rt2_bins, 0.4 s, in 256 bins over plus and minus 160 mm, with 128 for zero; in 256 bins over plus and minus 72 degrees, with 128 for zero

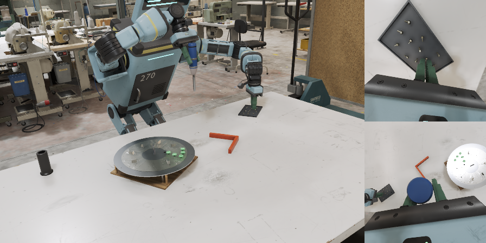R 517 -99 348, 50 0 -87, 0 -100 0, 34. L 520 327 15, 1 0 -100, -86 51 -1, 5. Base. Camera 1489 -1026 645, -69 60 -39, 67 74 -6

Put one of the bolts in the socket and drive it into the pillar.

0 128 128 128 128 128 128 255 127 125 128 128 128 128 238 128 128 128
